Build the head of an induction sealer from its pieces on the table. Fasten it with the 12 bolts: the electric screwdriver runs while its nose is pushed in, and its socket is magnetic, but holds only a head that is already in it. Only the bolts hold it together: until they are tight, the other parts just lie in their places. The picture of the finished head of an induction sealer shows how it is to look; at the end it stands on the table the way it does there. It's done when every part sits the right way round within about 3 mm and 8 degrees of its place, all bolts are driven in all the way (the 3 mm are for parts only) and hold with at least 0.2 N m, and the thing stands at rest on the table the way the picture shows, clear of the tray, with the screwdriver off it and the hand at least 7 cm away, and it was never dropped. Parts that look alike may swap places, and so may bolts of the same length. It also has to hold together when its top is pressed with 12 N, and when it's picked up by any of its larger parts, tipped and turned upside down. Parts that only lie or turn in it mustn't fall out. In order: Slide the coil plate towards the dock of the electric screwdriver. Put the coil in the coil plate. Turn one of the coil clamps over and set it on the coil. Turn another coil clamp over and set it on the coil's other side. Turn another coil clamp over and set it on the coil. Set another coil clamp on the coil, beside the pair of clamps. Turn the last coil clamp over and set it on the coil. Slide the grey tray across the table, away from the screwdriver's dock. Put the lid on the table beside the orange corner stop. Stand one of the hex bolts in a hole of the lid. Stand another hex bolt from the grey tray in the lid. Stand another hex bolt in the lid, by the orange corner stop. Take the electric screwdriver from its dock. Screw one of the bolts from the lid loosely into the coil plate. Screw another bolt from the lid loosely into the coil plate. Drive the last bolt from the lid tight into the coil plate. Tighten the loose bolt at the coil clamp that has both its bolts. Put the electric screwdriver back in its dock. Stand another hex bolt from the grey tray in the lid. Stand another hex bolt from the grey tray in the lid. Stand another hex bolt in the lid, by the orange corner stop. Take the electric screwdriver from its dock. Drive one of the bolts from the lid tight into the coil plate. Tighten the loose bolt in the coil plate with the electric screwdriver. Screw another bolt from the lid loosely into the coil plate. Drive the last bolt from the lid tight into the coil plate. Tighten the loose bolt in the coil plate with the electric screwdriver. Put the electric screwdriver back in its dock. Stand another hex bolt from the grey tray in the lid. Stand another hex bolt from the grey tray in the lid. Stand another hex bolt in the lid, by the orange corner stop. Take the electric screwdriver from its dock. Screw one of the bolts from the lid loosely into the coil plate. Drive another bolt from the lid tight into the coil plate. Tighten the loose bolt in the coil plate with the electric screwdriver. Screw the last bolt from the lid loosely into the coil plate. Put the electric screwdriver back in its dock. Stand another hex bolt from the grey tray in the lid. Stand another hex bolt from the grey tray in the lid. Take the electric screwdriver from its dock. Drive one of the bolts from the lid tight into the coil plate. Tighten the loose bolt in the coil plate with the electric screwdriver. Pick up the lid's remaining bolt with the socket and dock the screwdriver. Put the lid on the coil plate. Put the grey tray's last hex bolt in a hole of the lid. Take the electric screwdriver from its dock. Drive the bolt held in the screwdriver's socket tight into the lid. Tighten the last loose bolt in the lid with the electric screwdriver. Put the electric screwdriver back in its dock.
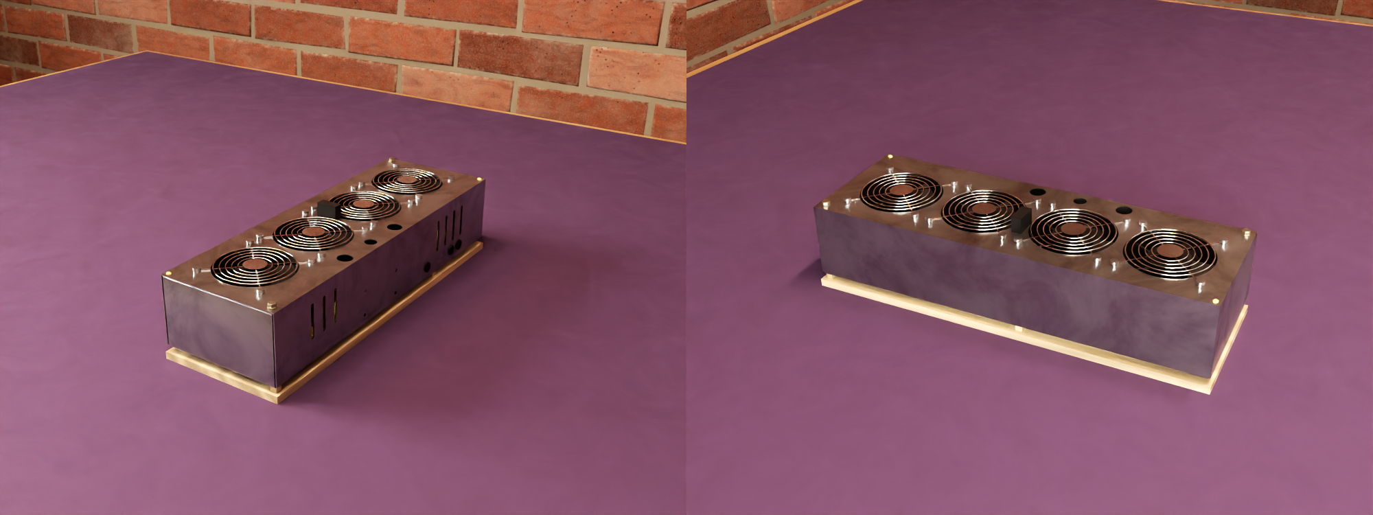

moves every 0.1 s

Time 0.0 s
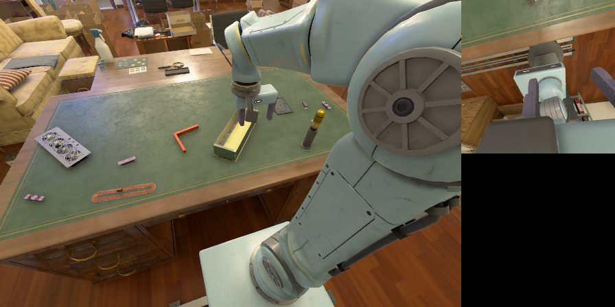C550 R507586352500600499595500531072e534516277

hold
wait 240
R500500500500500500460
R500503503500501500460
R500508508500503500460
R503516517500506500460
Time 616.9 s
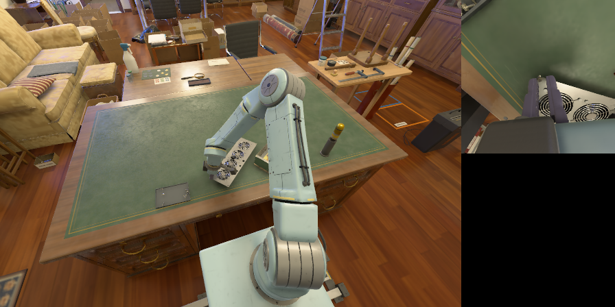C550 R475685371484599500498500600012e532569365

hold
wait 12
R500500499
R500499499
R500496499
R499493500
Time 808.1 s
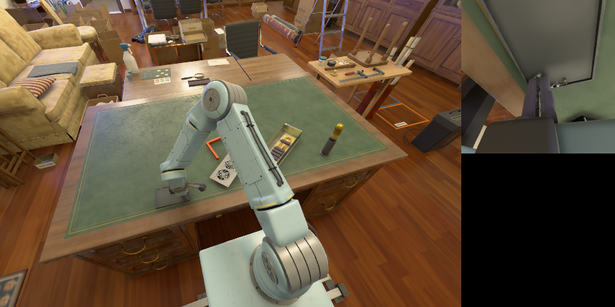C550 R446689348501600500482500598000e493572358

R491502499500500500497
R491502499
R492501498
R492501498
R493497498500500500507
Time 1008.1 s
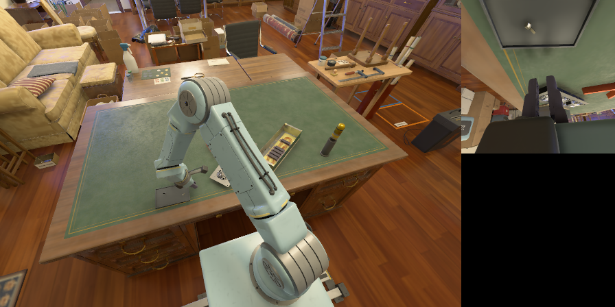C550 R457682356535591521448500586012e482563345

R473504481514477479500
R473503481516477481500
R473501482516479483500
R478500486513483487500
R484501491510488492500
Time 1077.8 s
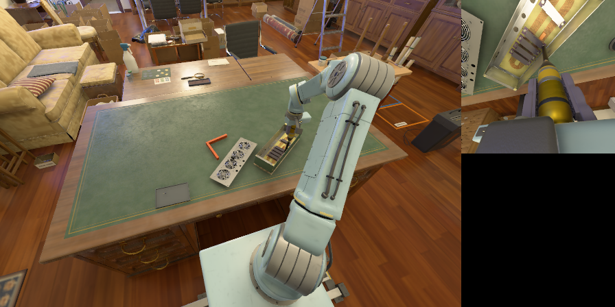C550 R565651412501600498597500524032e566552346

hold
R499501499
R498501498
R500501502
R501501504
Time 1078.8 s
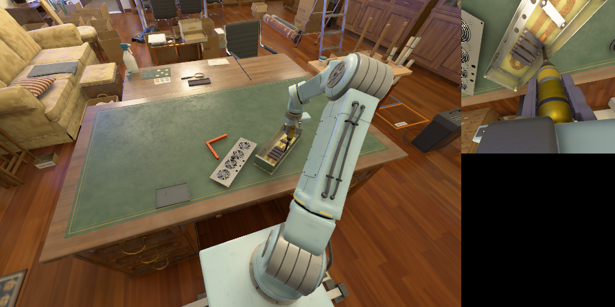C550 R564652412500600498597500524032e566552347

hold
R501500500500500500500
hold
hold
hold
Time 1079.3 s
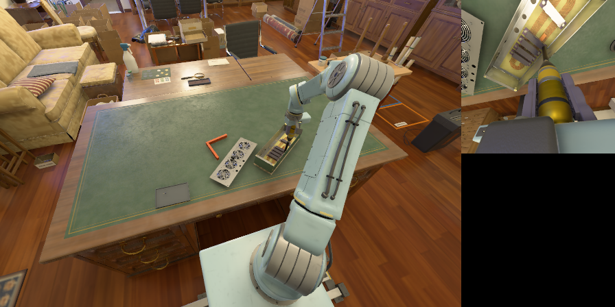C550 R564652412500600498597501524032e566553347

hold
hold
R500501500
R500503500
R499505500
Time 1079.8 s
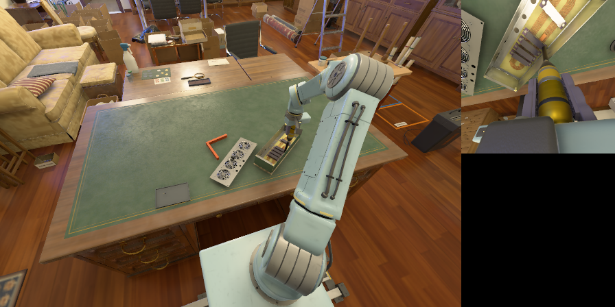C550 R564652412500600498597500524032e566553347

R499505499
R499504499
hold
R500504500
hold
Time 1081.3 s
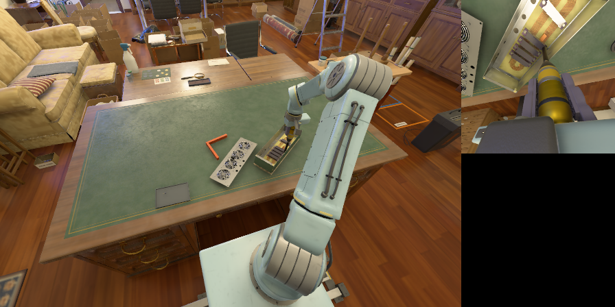C550 R564653412500600498597500524032e566553347

hold
R500504499
hold
hold
hold
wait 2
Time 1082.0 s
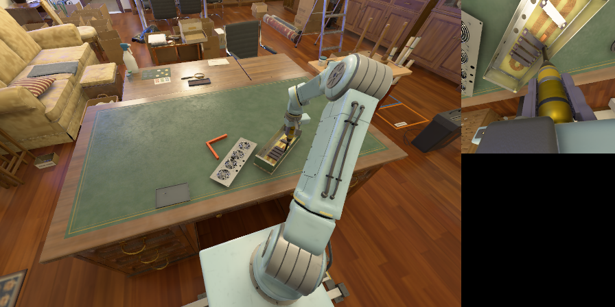C550 R564653412500600499597500524032e566553347

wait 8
R500501500
R500499500
hold
hold
R500504500
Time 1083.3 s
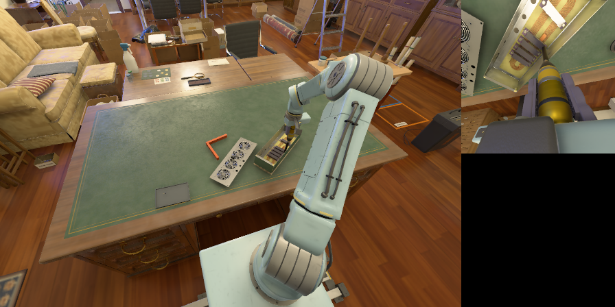C550 R564652412500600498597500524032e566553347

R500506500
hold
hold
hold
hold
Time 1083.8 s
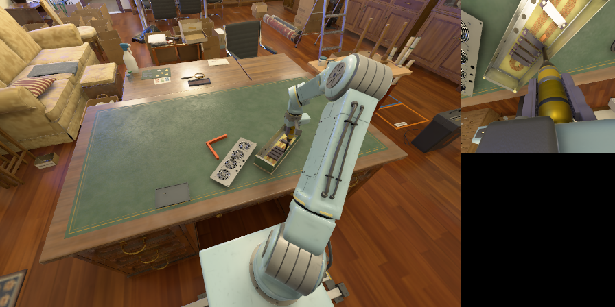C550 R564653412500600498597500524032e566553347

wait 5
R500501500
R501498500
R501498500
R500498501
hold
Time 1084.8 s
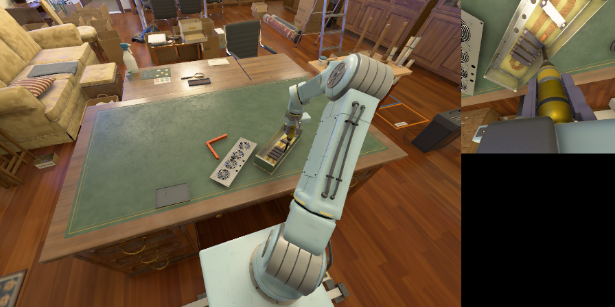C550 R564652412500600498597501524032e566553347

R500497501
hold
hold
hold
hold
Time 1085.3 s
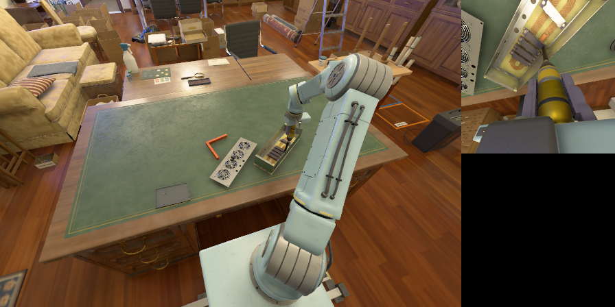C550 R564652412500600497597501524032e566553347

hold
hold
R501500498502500501500
R503500497503500503500
R504499497503500503500
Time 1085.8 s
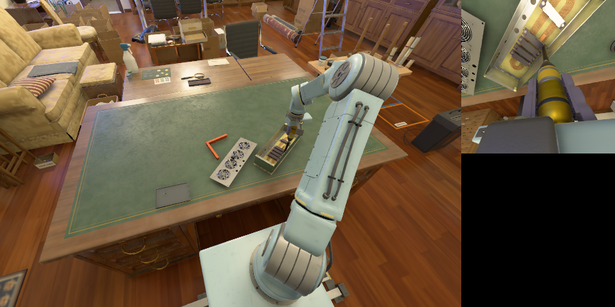C550 R565652411498600501597502524032e567552346

R503500498502500503500
R502500498
R500500499
R498500501499500499500
R496500503498500497500
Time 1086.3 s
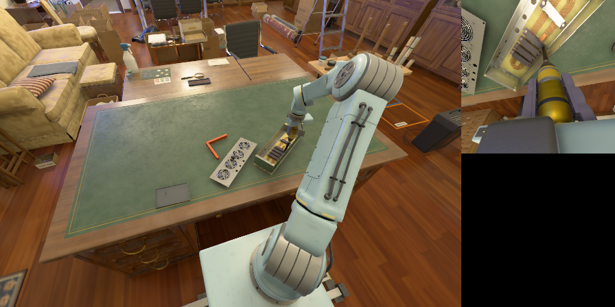C550 R565652411497600501597503524032e569552345

R496500503498500497500
R497500502498500497500
hold
R499499500
hold
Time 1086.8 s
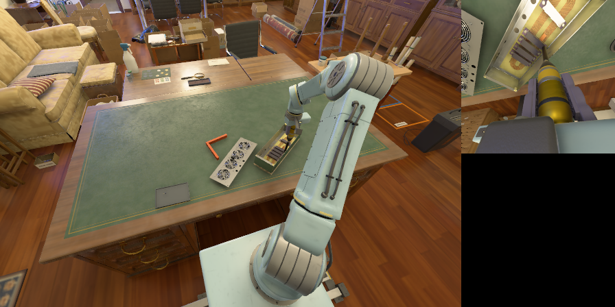C550 R564652412500600498597500524032e566552347

hold
R500499500
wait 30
R500494500
R500487501
R499477501
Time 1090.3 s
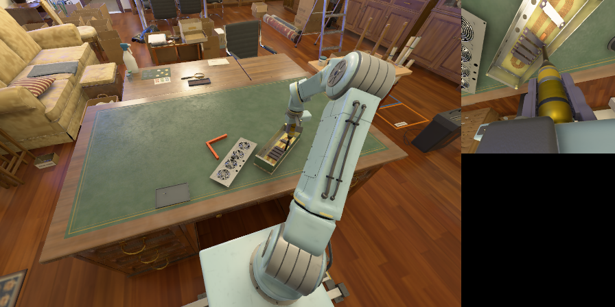C550 R564648412500600498597500524032e565551346

R499469501
R499470501
R499477500
R493484498
R483487494
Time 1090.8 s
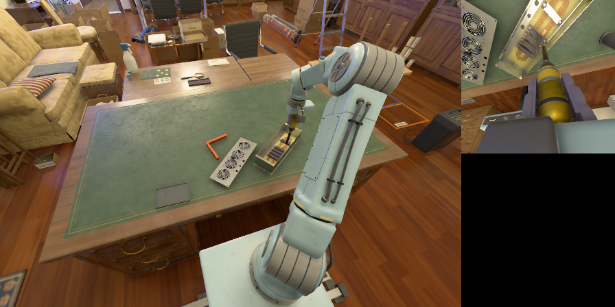C550 R562636411500600498597500524032e563545341

R471490489
R461491483
R454493480
R452495480e480487490
R452497480
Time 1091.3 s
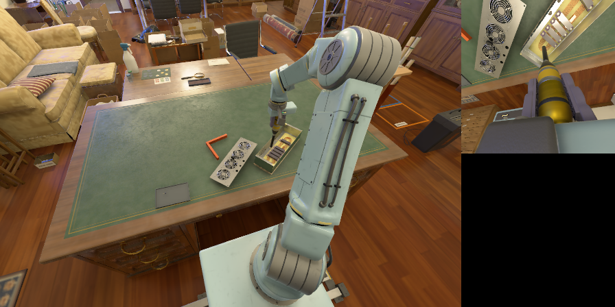C550 R539632402500600498597500524032e553537335

R453497479
R452498479
R451500480
R452501480499500499500
R453500479
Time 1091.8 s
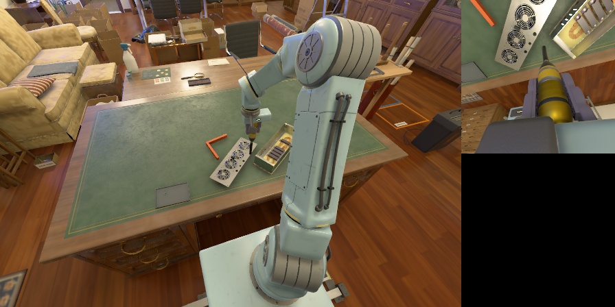C550 R513632390501600498597499524032e540533331

R453499479
R453499480
R453499481e481499499
R452499481
R454502481
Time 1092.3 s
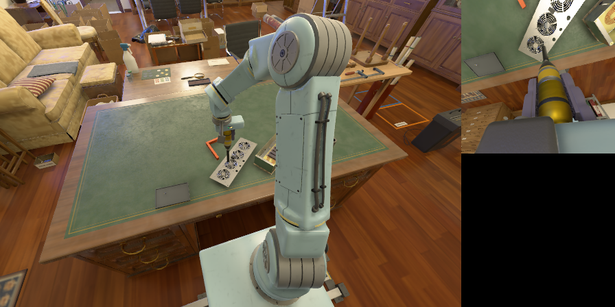C550 R487632379502600498597499524032e528531329

R455507482
R461515484
R468522487
R477523491
R486518495
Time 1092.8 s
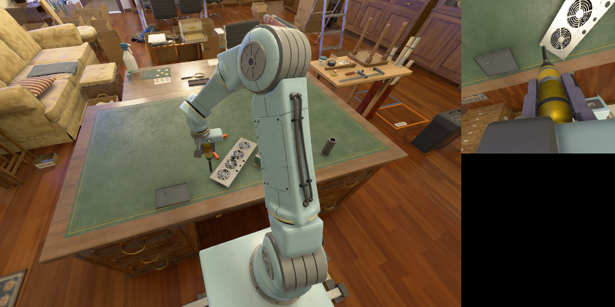C550 R471641373502600498597499524032e516536333

R494510498
R498504499
hold
hold
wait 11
R500504501
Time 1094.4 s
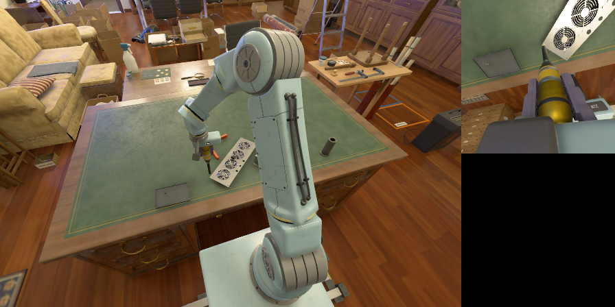C550 R469644372502600498597499524032e514537335

R500510501
R500512500
R499511499
R499508499
R499506500
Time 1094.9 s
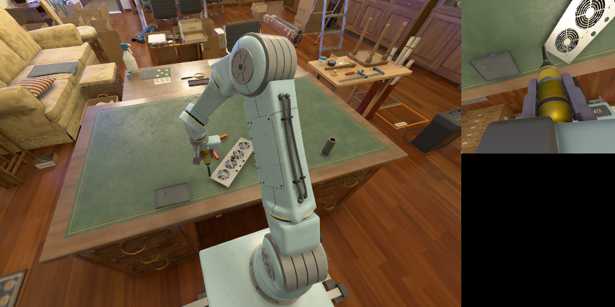C550 R469650372502600498597499524032e512540338

hold
R500500500
hold
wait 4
R501500498
R502501496
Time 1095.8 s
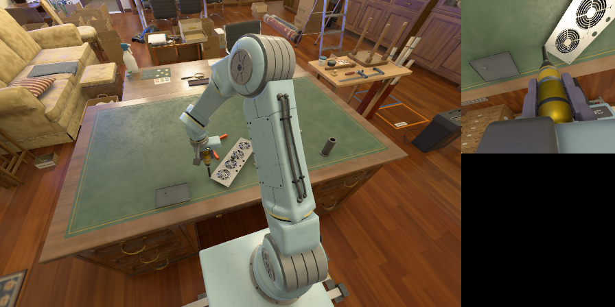C550 R469651372502600498597499524032e512540338

R502501500
R501501504
R502501501
R502501497
R501501499
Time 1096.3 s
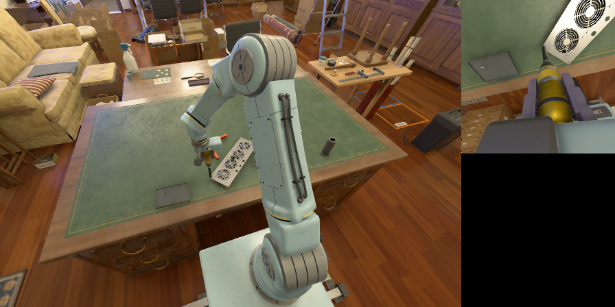C550 R470651371501600499597499524032e512540338

R500501504
R500501503
R499501500
R499501498
hold
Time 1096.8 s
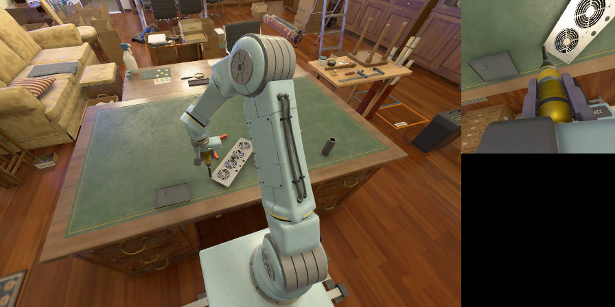C550 R469651372502600498597498524032e512540338

hold
hold
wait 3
R500503500
R500504499
R500505499
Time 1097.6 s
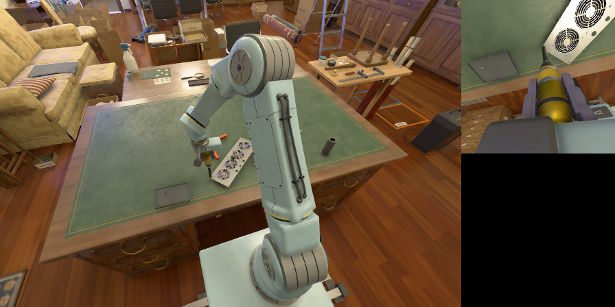C550 R469651371502600499597498524032e512540338

R500505499
hold
R500502500
R500498500
R500494500
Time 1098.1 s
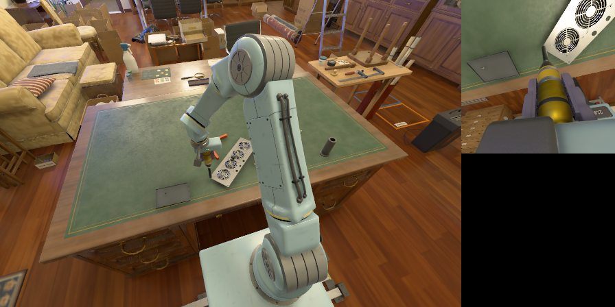C550 R469651371502600498597499524032e512540338

R500491501
R500487501
R500484500
R499484500
R499490500
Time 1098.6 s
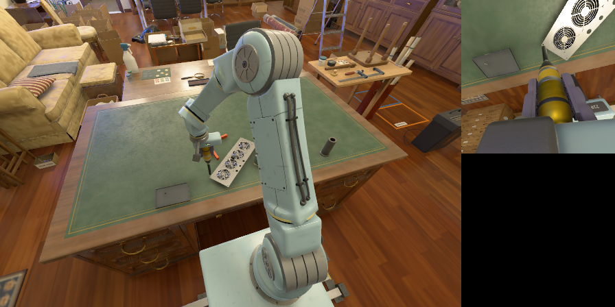C550 R469644372502600498597499524032e514537335

Re504500501
R500499500
hold
hold
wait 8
R502498500
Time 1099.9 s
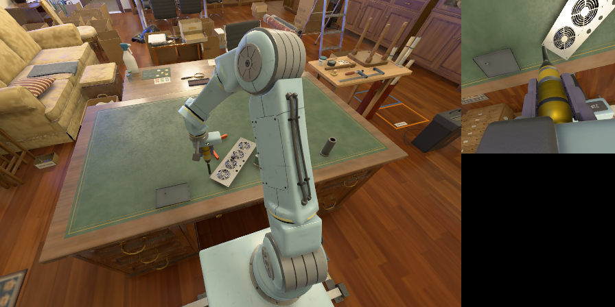C550 R469644372502600498597499524032e515537335

R508495501
R516492503
R529488506
R540486509
R547488511
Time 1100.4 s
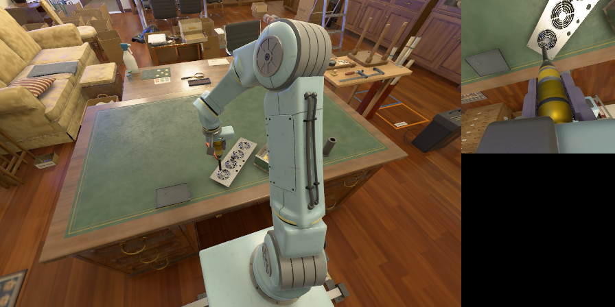C550 R484639375501600498597499524032e523533332

R549492512
R551495513
R552496512
R552495513
R551494513
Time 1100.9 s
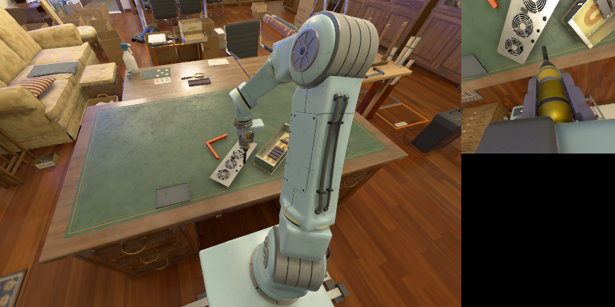C550 R509637381501600498597499524032e537531328

R553494513e527500497
R553495512
R554495512
R552495513
R552495511
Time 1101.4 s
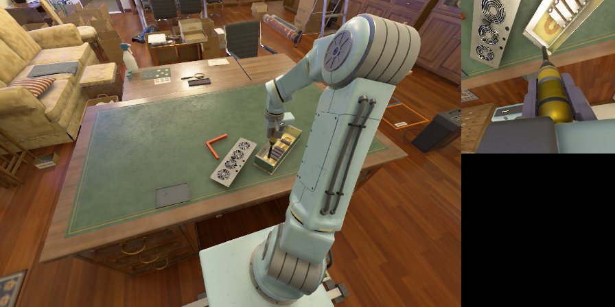C550 R540634389501600498597500524032e550531327

R553494511
R551493511
R552493513
R552491512e525509501
R553491511
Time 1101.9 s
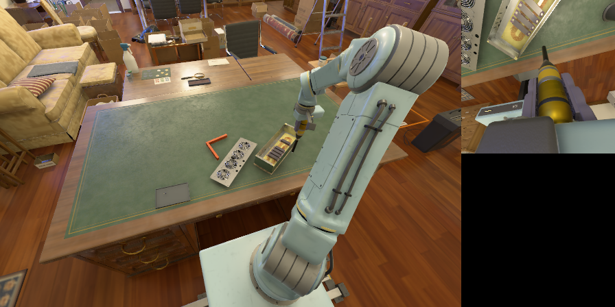C550 R568630395501600497597500524032e563535327

R553492511
R552494512
R552493514
R553492514
R553492514
